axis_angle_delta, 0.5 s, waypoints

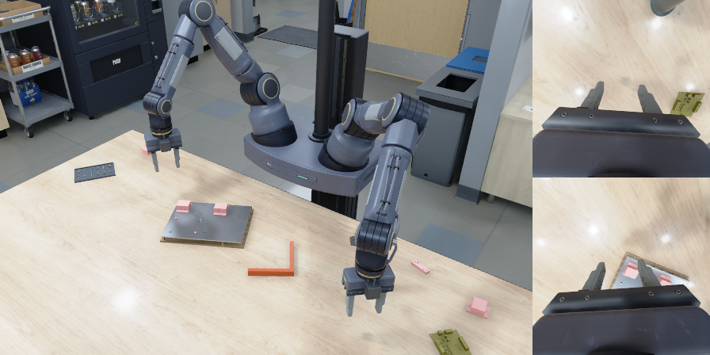R 421 -319 151, -1 0 -100, -84 55 1, 58. L 533 474 82, 1 0 -100, -71 71 -1, 62. Base. Camera 1331 799 1007, -66 -51 -54, -60 80 -2

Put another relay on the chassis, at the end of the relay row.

right position: 0.0 0.0 0.0; rotation: 0.89 0.45 -0.06 0.1
left position: -14.4 13.7 0.5; rotation: 0.00 0.00 1.00 33.2
base: 0.0 0.0 0.0
